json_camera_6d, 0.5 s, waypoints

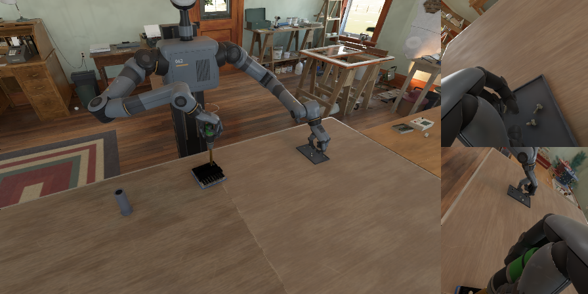R -40 -55 943, 3 79 62, 99 -12 10, 26, tips 17 18 124, 25 59 125, 6 62 124, -14 43 56. L 496 18 1123, 1 80 60, -53 -50 68, 5, tips 17 -31 107, 25 -61 109, 6 -44 75, -13 -40 67. Base. Camera 722, -2 -80 -60
{"right": {"position": [-0.040, -0.055, 0.943], "rotation": [-0.152, -0.606, 0.781, 0.988, -0.116, 0.102], "gripper": 0.026, "thumb": [0.017, 0.018, 0.124], "index": [0.025, 0.059, 0.125], "middle": [0.006, 0.062, 0.124], "ring": [-0.014, 0.043, 0.056]}, "left": {"position": [0.496, 0.018, 1.123], "rotation": [-0.845, 0.326, -0.424, -0.535, -0.502, 0.680], "gripper": 0.005, "thumb": [0.017, -0.031, 0.107], "index": [0.025, -0.061, 0.109], "middle": [0.006, -0.044, 0.075], "ring": [-0.013, -0.040, 0.067]}, "base": [0.000, 0.000, 0.000]}

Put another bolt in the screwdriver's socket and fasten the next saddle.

{"right": {"position": [-0.040, -0.052, 0.946], "rotation": [-0.152, -0.605, 0.782, 0.988, -0.115, 0.102], "gripper": 0.012, "thumb": [0.018, 0.047, 0.116], "index": [0.025, 0.049, 0.122], "middle": [0.006, 0.044, 0.115], "ring": [-0.013, 0.041, 0.057]}, "left": {"position": [0.496, 0.017, 1.123], "rotation": [-0.842, 0.319, -0.434, -0.539, -0.507, 0.673], "gripper": 0.005, "thumb": [0.018, -0.031, 0.107], "index": [0.025, -0.061, 0.109], "middle": [0.006, -0.044, 0.074], "ring": [-0.013, -0.040, 0.067]}, "base": [0.000, 0.000, 0.000]}
